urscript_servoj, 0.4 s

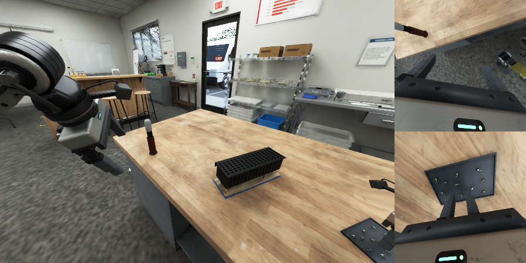R joints 91 69 -108 83 -88 75 -17, 442 -454 36, -3 -1 -100, 51 -86 -1, 24. L joints 98 77 -61 134 -83 102 -2, 347 281 289, 42 0 -91, -78 -51 -36, 108. Torso joints 335. Base. Camera 129 22 478, 87 22 -45, 24 -97 0
servoj([1.5927, 1.2075, -1.8846, 1.4432, -1.5343, 1.3139, -0.3005]) # right
rq_move(199) # right
servoj([1.7182, 1.3369, -1.0591, 2.3450, -1.4527, 1.7792, -0.0280]) # left
rq_move(5) # left
set_torso([0.335])
set_base([0.000, 0.000, 0.0000])

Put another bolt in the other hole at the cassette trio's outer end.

servoj([1.5780, 1.2060, -1.8873, 1.4377, -1.5357, 1.2969, -0.2992]) # right
rq_move(209) # right
set_base([0.000, 0.000, -0.0002])
